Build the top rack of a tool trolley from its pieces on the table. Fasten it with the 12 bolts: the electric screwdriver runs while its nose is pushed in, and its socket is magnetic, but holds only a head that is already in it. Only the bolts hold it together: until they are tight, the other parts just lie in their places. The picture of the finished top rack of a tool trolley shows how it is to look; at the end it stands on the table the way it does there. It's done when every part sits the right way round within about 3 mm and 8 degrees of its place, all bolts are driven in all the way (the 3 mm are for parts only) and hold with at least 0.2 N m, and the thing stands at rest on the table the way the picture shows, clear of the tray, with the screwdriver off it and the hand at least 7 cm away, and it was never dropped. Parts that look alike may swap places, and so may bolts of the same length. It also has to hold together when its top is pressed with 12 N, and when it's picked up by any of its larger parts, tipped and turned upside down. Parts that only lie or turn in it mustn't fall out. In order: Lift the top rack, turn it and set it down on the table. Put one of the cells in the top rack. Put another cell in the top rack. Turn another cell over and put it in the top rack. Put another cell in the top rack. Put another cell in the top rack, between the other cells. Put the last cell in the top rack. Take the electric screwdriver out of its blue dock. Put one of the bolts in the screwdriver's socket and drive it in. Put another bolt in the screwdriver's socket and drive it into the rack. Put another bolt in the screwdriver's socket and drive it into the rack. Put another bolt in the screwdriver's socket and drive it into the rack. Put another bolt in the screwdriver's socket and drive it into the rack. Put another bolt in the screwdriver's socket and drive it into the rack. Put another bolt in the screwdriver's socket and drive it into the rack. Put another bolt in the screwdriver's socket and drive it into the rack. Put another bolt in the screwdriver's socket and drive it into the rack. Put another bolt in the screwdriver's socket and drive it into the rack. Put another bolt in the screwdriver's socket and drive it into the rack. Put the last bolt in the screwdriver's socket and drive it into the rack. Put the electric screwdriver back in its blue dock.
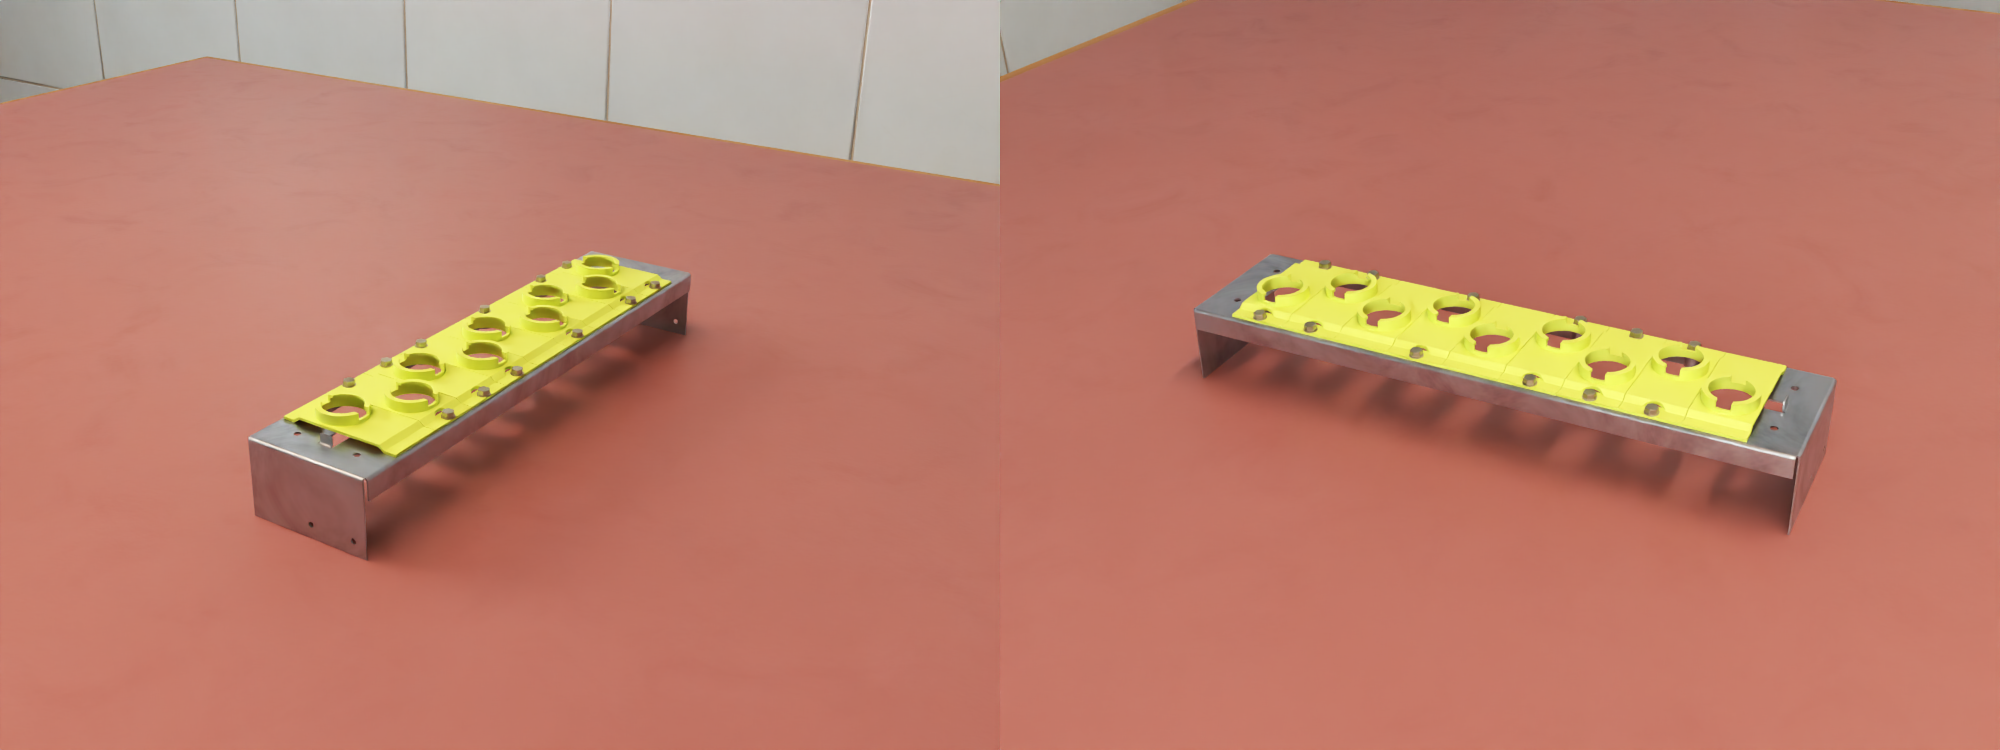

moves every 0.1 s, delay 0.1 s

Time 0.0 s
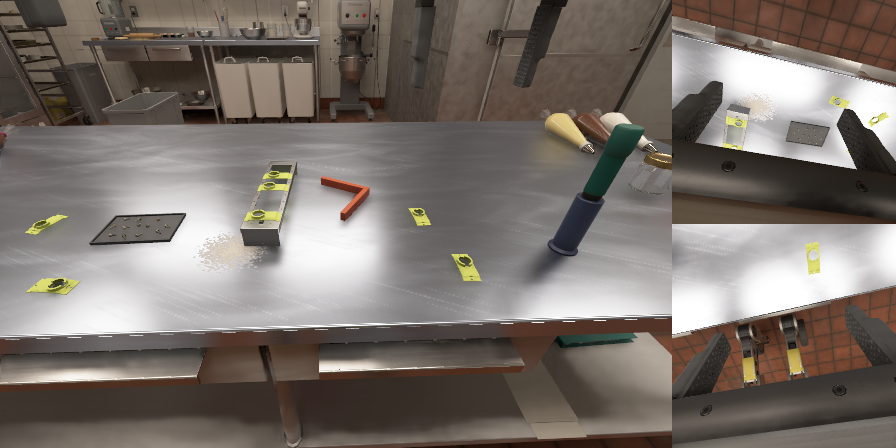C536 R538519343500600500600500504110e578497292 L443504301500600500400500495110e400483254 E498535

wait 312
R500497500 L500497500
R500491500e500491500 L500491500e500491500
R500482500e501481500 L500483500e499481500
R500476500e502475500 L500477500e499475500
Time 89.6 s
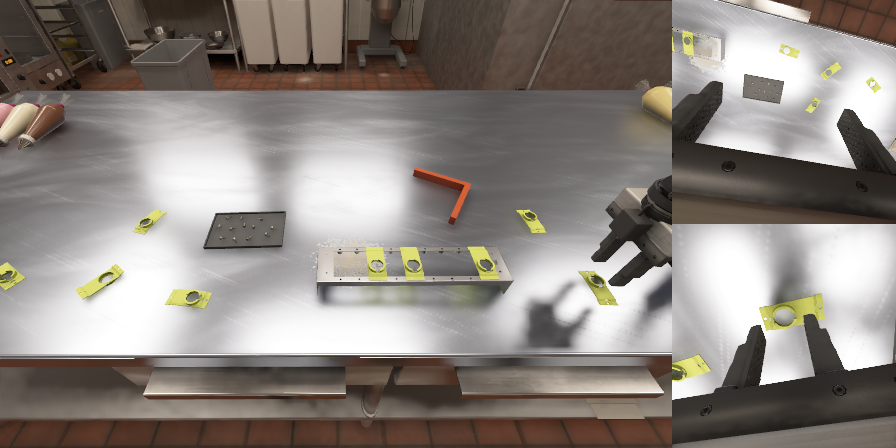C545 R609604322500600500496500400038e625531255 L444499305500600501400500500110e399479259 E500545

R499512500
R500509500
R500506500500500500503
R500504500
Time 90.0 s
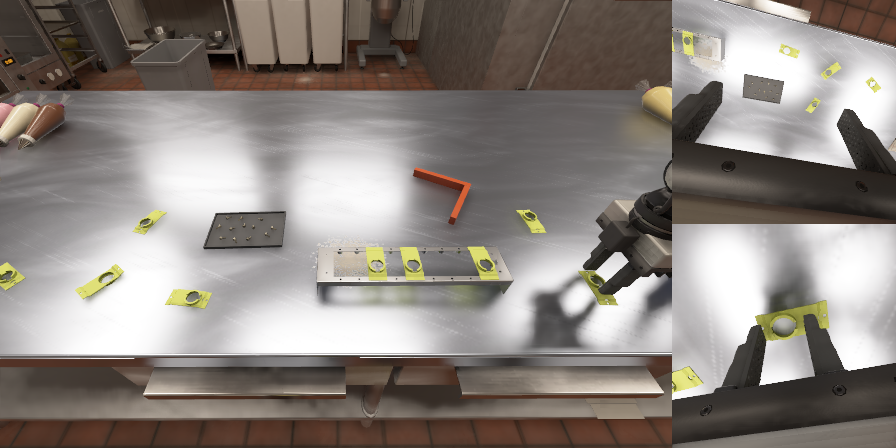C545 R608608322500600500496500400038e624532255 L444499305500600501400500500110e399479259 E500545

R500503500500500500496
hold
hold
R501501500500500500495
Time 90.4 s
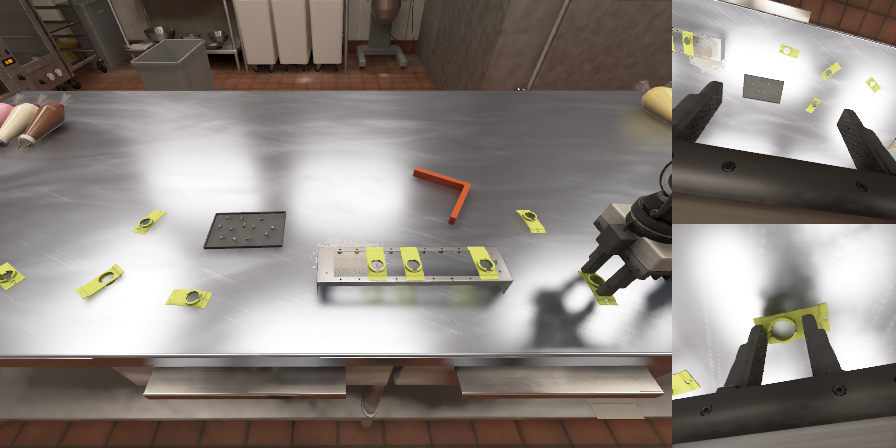C545 R608609322500600500496500400035e624532256 L444499305500600501400500500110e399479260 E500545

hold
R500501500500500500495
hold
R500501500500500500495
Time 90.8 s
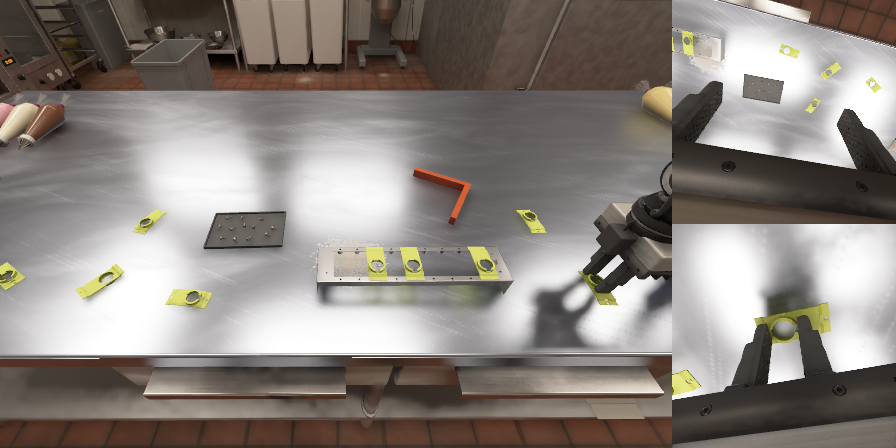C545 R608609323500600500496500400026e624532256 L444499305500600501400500500110e399479259 E500545

hold
R500501500500500500495
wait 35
R500500500
R500496500
R500490500
R497481500
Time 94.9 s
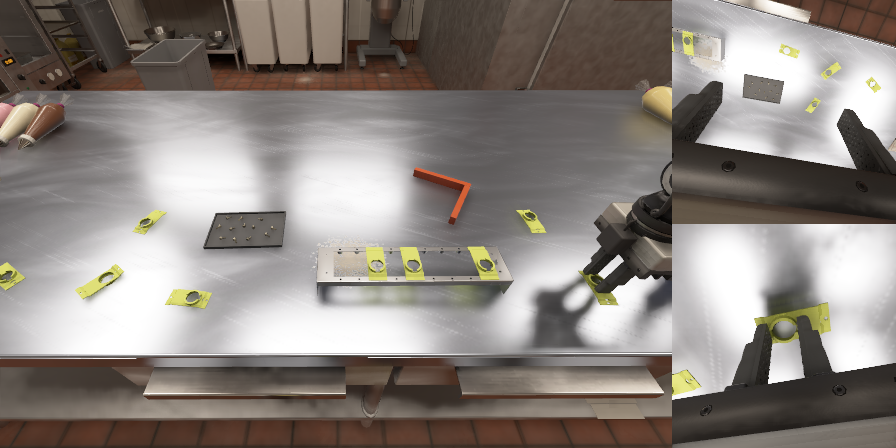C545 R608608322500600500496500400026e624532255 L444499305500600500400500500110e399479259 E500545

R493475500
R488470501
R481469502500499500500e499490503
R472473502
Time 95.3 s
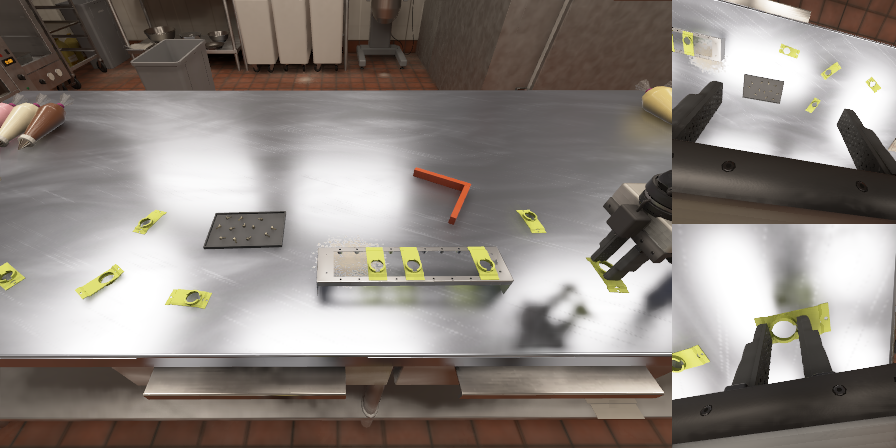C545 R604596323500600500496500400026e625529255 L444499305500600500400500500110e398478259 E500545

R464481502
R459490503
R456495503500499500500
R453498503e488492524
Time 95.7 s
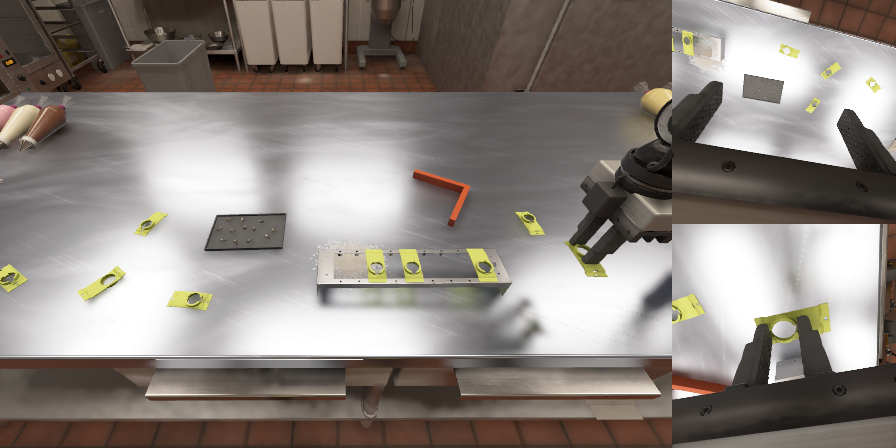C545 R590587325501600500496500400026e623525262 L445498306500600501400500500110e399476261 E500545

R452499504500499501500
R453499504
R453500503500499500500
R453501502500499500500
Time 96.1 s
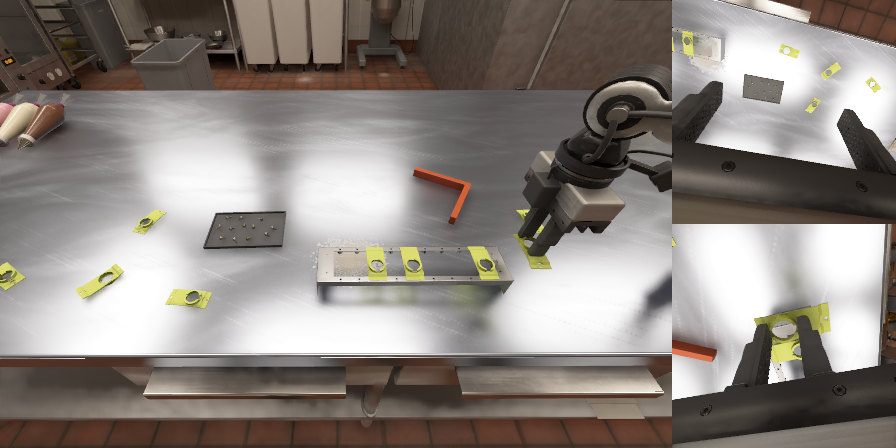C545 R567589325500600500498500400026e614523274 L444499305500600500400500500110e399479259 E500545

R453501503
R454501503500499501500e474494528
R458503503
R465507502
